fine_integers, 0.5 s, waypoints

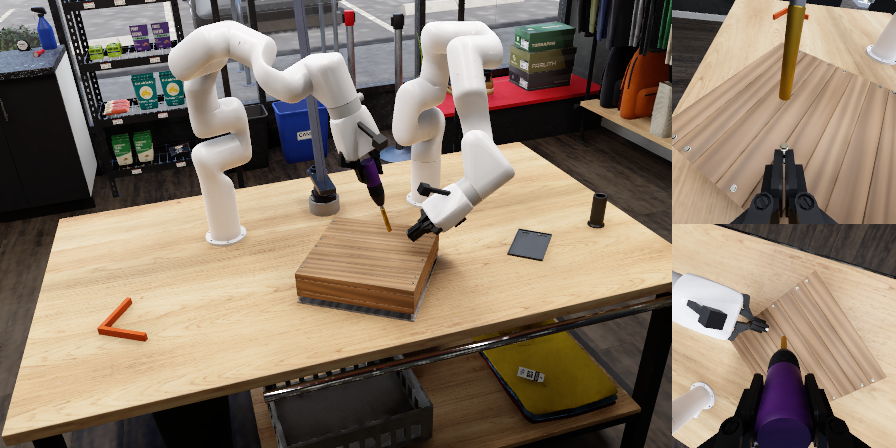R 473 12 341, 11 29 -95, 35 -91 -23, 36. L 480 132 150, -8 -82 -57, -99 3 10, 2. Camera 1753 -376 946, -85 20 -49, 26 96 -6
47322,1236,34066,-28239,-4858,-2285,3641,48025,13190,14999,16310,-15925,7507,190

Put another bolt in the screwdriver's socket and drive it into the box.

47312,1214,34179,-28222,-4851,-2293,0,48198,8834,14544,15251,-16691,8378,0
